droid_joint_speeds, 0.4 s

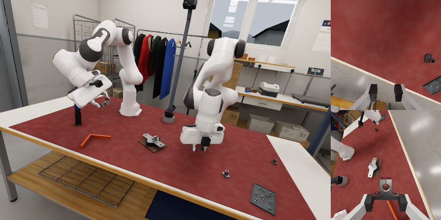R joints -28 18 35 109 39 69 -81, 628 -191 299, -19 71 -68, 89 -18 -43, 41. L joints 29 11 -23 135 7 36 30, 571 309 160, 0 0 -100, -49 87 1, 28. Camera 1262 304 576, -90 -25 -35, -31 94 13

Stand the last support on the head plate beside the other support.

[0.17, -0.02, 0.19, 0.16, 0.30, -0.15, 0.00, 0.61, -0.06, -0.01, 0.09, -0.06, 0.23, 0.12, -0.25, 0.64]
